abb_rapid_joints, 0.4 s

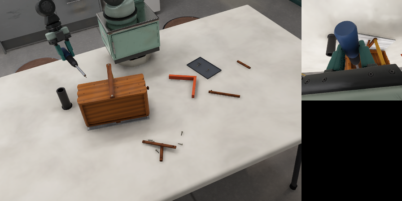R joints 133 41 49 138 -16 20 -89, 81 -327 169, 41 10 -91, -23 97 0, 34. Camera 1240 -337 920, -67 22 -70, 39 92 -8
MoveAbsJ [133.4,40.9,48.6,138.0,-16.4,19.7,-89.0], vmax, fine, tool0;
g_MoveTo 34.5;

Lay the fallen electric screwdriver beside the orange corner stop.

MoveAbsJ [140.1,34.9,61.1,136.2,-10.4,30.2,-90.3], vmax, fine, tool0;
g_MoveTo 0.0;
